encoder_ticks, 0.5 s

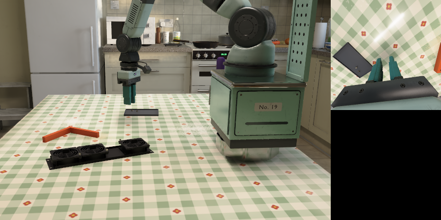R joints 37 50 -2 105 4 25 -12, 372 -327 87, 0 0 -100, 50 86 0, 22. Camera 362 1009 400, -10 -96 -25, -100 10 1
2467,2614,2022,3243,2094,2335,1914,22

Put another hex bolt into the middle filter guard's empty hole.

2649,2677,2165,3143,1856,2391,1427,22
